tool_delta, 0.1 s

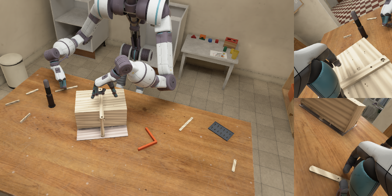R -528 1128 1365, 10 99 -1, 37 -5 -93, 8, tips 24 37 133, 26 79 135, 9 54 93. L -185 923 1060, 1 100 -5, 98 0 19, 83, tips 21 14 152, 22 -124 154, 8 -54 93. Base. Camera 1150, 6 65 75, 100 -8 0

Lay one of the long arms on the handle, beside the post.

R506504513499500499499t500501500i501500501m500500500 L500500500500500500501t500499500i500496499m500500500 B500500500
